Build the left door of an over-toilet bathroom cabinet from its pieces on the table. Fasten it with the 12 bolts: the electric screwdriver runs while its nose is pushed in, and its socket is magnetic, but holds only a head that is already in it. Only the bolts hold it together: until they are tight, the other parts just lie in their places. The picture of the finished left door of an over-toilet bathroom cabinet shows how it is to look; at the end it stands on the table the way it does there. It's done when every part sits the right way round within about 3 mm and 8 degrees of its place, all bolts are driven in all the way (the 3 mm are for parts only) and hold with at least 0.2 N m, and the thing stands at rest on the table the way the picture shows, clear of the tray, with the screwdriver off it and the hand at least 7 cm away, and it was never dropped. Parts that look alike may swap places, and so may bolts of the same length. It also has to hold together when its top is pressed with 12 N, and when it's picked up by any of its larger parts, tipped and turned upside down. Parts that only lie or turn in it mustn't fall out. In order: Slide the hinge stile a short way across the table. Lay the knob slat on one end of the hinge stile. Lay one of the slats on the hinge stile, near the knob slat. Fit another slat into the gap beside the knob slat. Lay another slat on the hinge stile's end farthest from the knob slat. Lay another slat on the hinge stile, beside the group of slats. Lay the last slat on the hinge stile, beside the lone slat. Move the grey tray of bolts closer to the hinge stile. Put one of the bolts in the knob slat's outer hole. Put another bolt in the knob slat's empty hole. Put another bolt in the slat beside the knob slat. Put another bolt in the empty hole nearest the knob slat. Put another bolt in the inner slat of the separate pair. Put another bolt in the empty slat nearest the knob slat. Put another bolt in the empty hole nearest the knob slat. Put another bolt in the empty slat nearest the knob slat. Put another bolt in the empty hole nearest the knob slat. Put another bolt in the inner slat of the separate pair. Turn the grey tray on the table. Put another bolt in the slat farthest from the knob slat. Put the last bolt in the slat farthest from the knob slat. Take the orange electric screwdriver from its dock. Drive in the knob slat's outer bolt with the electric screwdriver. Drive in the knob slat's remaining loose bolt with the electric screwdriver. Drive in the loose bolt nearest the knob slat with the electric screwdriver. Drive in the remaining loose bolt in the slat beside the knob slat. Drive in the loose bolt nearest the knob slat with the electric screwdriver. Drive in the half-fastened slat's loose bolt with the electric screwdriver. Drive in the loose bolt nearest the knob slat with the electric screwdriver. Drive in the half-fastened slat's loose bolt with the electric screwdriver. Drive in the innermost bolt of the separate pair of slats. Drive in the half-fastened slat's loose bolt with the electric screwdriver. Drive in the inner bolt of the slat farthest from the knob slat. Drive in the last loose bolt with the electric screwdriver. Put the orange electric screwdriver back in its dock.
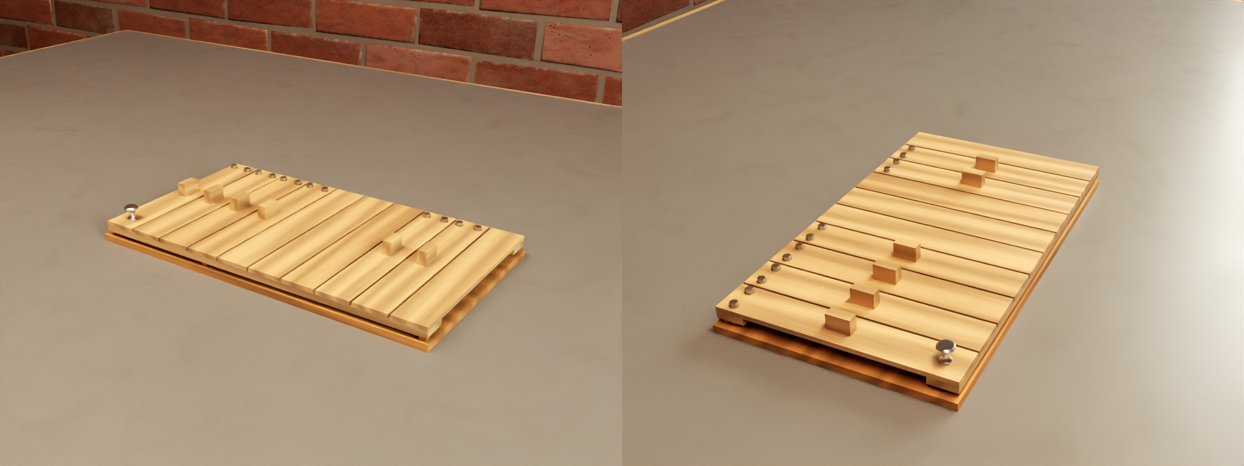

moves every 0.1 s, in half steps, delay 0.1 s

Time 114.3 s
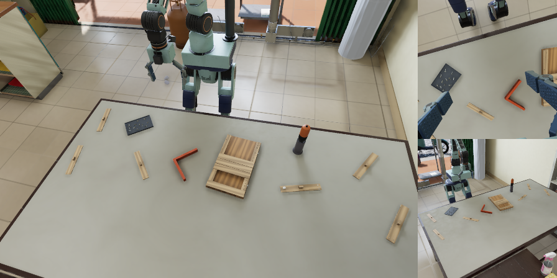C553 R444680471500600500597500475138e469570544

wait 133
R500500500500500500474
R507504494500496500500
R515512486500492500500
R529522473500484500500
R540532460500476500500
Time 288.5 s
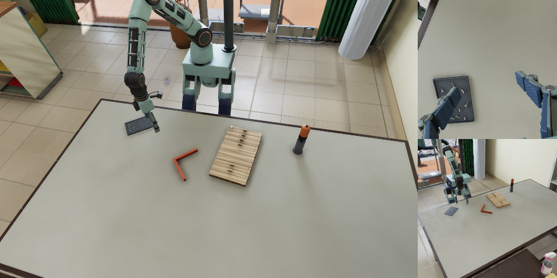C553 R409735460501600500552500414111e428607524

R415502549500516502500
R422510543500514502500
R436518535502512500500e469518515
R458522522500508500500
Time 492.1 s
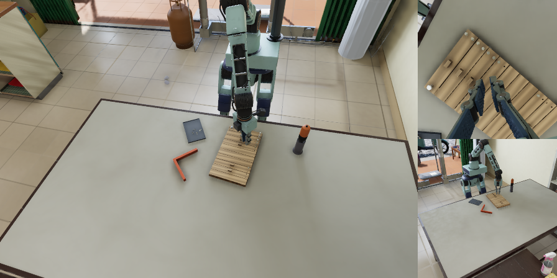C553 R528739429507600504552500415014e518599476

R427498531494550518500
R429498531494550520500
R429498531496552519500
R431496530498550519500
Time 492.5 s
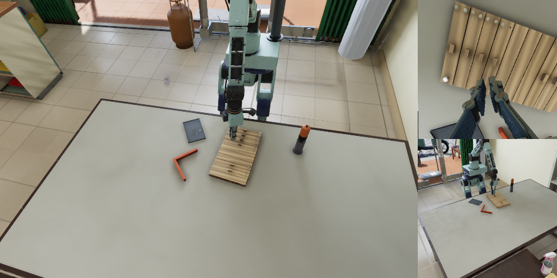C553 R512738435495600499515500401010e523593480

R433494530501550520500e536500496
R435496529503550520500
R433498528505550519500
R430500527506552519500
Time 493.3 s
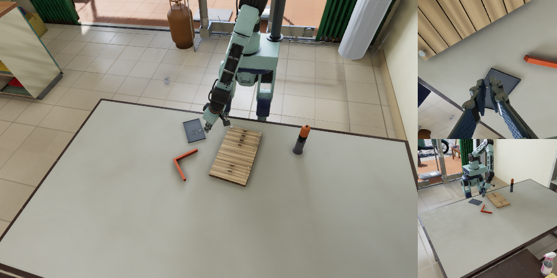C553 R482738447474594520440501420010e534599474

R437502521513548513500
R439504520513544511500
R448508516511538510500
R460510513510530506500
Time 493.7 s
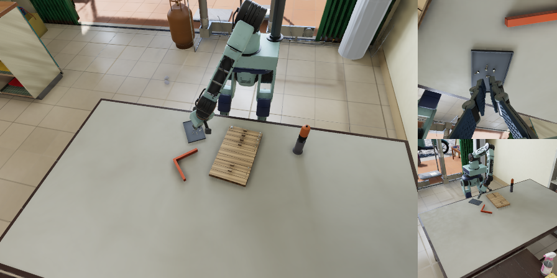C553 R468739451476589538416501446010e530610466

R471510509507520504500
R485510506
R495506503500502502500
R498502500500502500500
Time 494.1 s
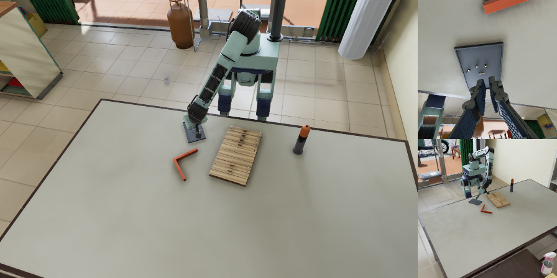C553 R463741453479587545410501457010e526617463

hold
hold
R502500500
hold
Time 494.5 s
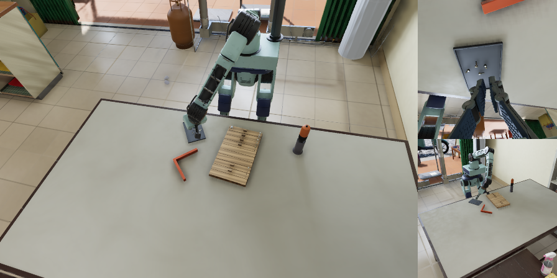C553 R462741453479587545409501457010e525618463

hold
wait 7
R500502500502500501500
R500504500505500503500
R501508498512500506500
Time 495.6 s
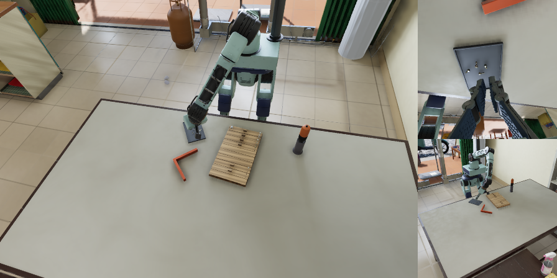C553 R463741453479586546410500457010e526618462

R499512496521500510500
R499518494528500514500
R499526494535498519500
R499528496537498518500
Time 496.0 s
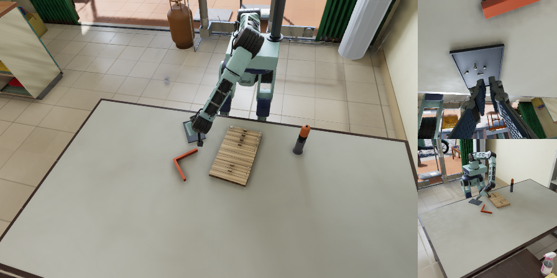C553 R462745452471572563410500457010e530636456

R501528498533500517500
R500528498524500513500
R498524500514500507500
R499518502507500503500
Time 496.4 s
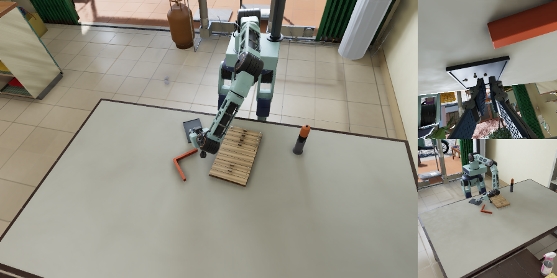C553 R462751452465557575410500457010e530653454

R500510500
R500506500
R500502500500500500500
hold
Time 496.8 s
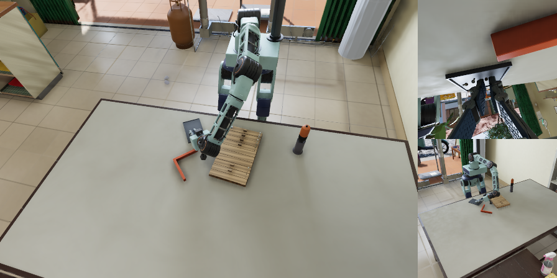C553 R462753452464555576410500457010e529659455

hold
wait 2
R500502500500500500495
R500502500500500500495
hold
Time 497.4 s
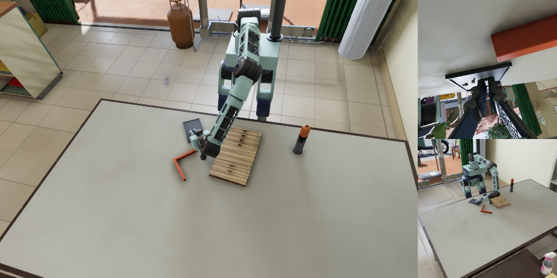C553 R462753452464554576410500457007e529659455

hold
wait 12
R500498500
R500494498
R500484498
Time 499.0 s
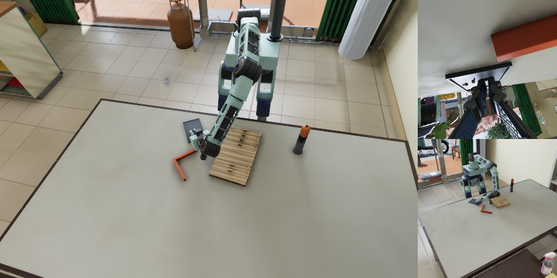C553 R462752452464554576410500457006e529658455

R501472498498498500500
R505464497498496499500
R513460493495490497500
R524462488490484494500e540422503
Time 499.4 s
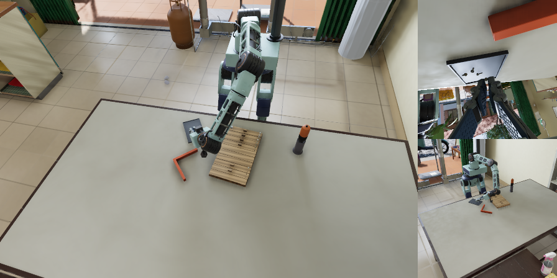C553 R463745451462557573411500454006e533649454

R542468486486478491500
R556478485483470488500
R567488480479462482500
R570494475477460479500
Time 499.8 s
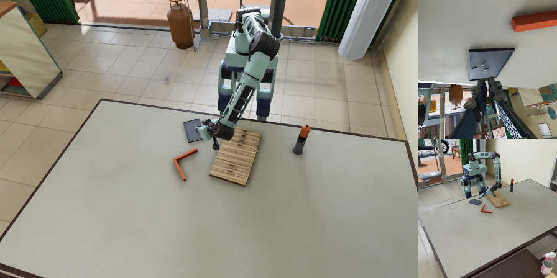C553 R473740448454567558422500438006e543634456

R571498471478458476500
R571498471480456476500
R570494473482456473500
R568492476485456471500
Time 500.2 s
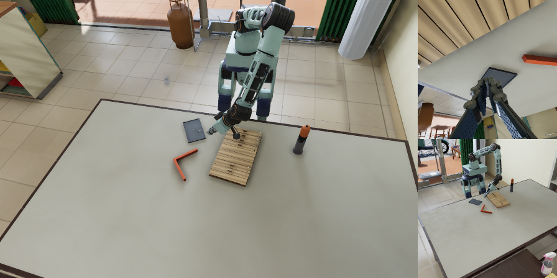C553 R491739441454585526450500413006e555609467

R565494472489458470500e466434541
R567498470490458467500
R567498470492456467500
R565496471494456466500
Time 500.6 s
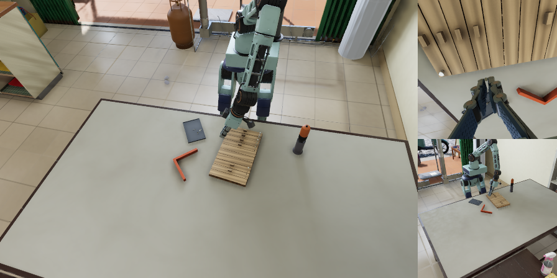C553 R507738435470595506482501402006e546597475

R564498467499458467500
R563500463501458467500
R563502461502456467500
R559504464506458466500
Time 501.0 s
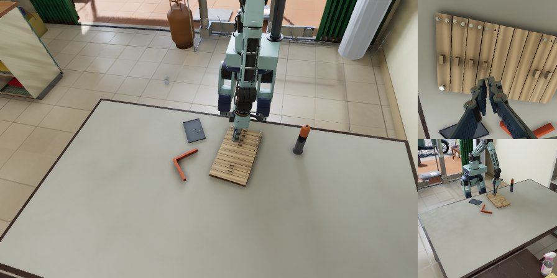C553 R521737428492600499515501401006e531594478

R557508462509460467500
R553510463508464472500
R545516471507472478500
R534520480507480484500
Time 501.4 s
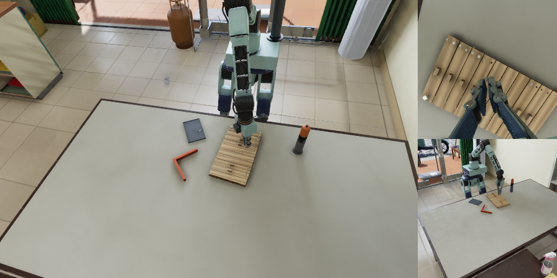C553 R532738421510599505540501408006e520600475

R524522486506486488500
R515518492503492493500
R504514499
R500508500
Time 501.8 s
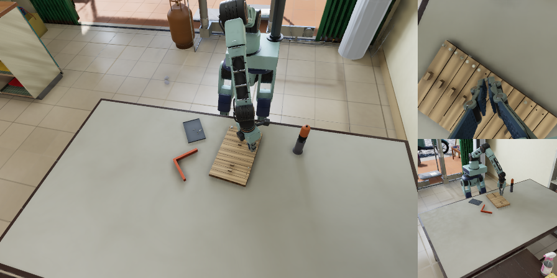C553 R536743419516598510548501412006e516608470

hold
hold
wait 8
R502502501
R505506503
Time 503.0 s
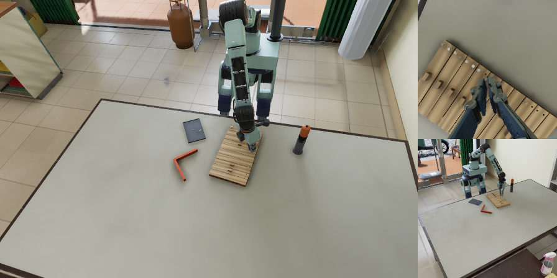C553 R536743419516598509548500412006e516608470

R507510504
R507512504
R507512504
R505510503
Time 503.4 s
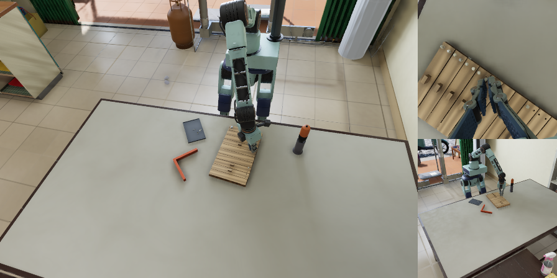C553 R537745420516598509548500412006e517609469

R502510501
R500510500
R500510500
hold
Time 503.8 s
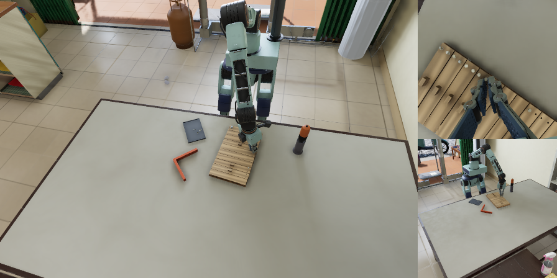C553 R538746420516598509548500412006e517610469

hold
hold
hold
hold
hold
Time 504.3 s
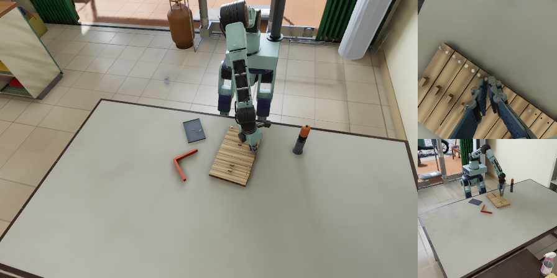C553 R538746420517598510548500412006e517610469

R500508500
R500502502
R500498502
R500496500
R498498499
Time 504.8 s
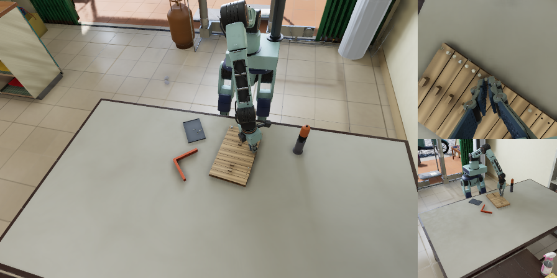C553 R538746420516598510548500412006e517610469

R500506500
hold
hold
R500504500
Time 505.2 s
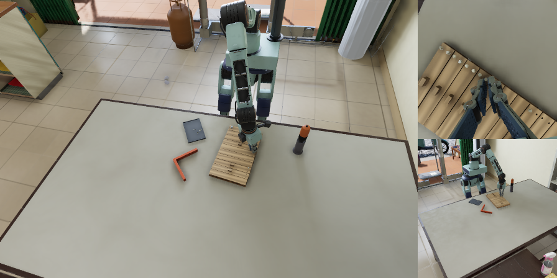C553 R538747420516598510548501412006e517610469

hold
hold
hold
R500500500500500500505
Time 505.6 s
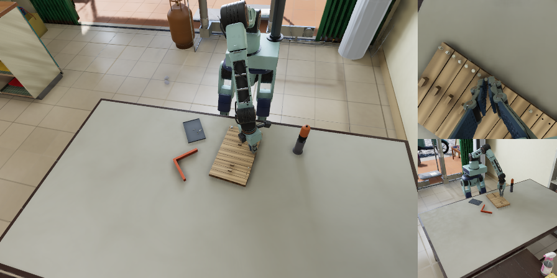C553 R538747420516598510548500412006e517610468

hold
hold
hold
hold
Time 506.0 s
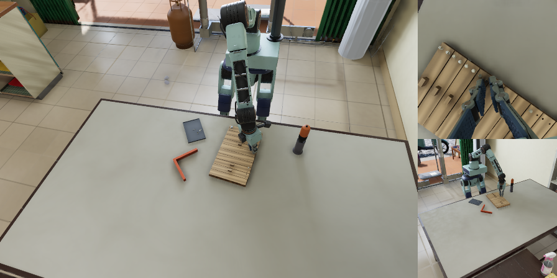C553 R538747420516598510548501412011e517610468

hold
hold
hold
hold
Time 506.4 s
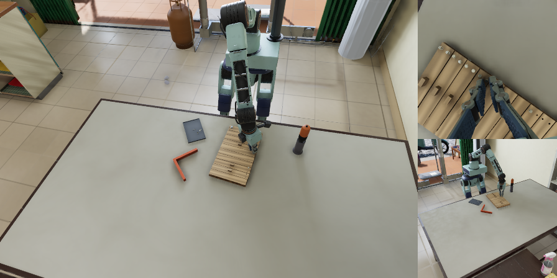C553 R538747420516598510548500412012e517610468

hold
hold
hold
hold
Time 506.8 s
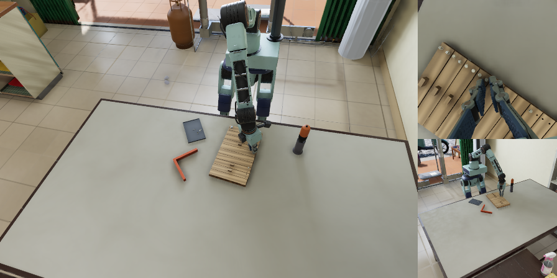C553 R538747420516598510548500412012e517610468

hold
hold
hold
hold
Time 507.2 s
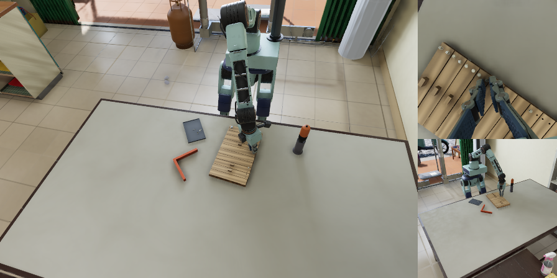C553 R538747420516598510548500412012e517610468

hold
hold
hold
hold
